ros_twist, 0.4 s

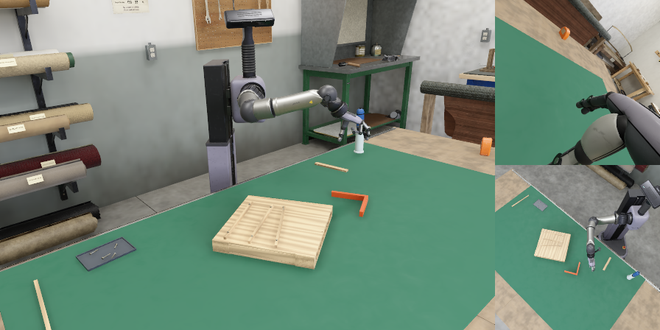R 484 -473 199, 4 5 -100, 100 8 5, 81, tips 12 -10 103, 20 89 104, 5 89 105, -8 34 55. Base. Camera 262 -1897 654, -12 92 -37, 99 11 -4

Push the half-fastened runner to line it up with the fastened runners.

twist: {linear: {x: -0.121, y: -0.175, z: -0.078}, angular: {x: 0.03, y: -0.03, z: -0.18}}
gripper: {position: 0.081}
thumb: {thumb_x: -0.002, thumb_y: 0.008, thumb_z: 0.002}
index: {index_x: 0.000, index_y: -0.008, index_z: 0.001}
middle: {middle_x: 0.000, middle_y: -0.005, middle_z: 0.002}
ring: {ring_x: 0.000, ring_y: 0.000, ring_z: 0.000}
cmd_vel: {linear: {x: 0.000, y: 0.000}, angular: {z: 0.000}}
